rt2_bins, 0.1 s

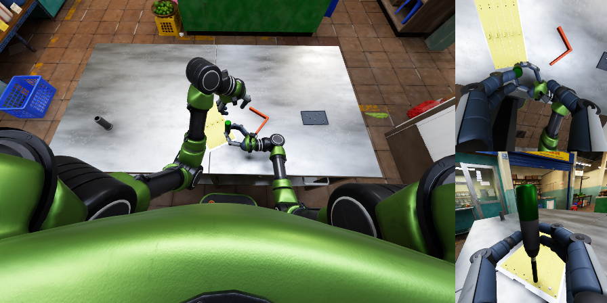R 465 19 885, 49 87 6, 87 -50 -1, 23, tips 0 -21 144, 12 19 145, -12 19 145. L 480 1 1047, 18 -7 -98, 26 -96 12, 50, tips 0 34 145, 12 -33 146, -12 -33 146. Base. Camera 88 3 1577, 36 2 -93, 6 -100 0

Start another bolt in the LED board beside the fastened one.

0 128 128 128 128 128 128 238 128 128 128 128 128 128 128 128 128 128 128 128 128 128 128 154 128 128 128 128 128 128 128 128 128 128 128 128
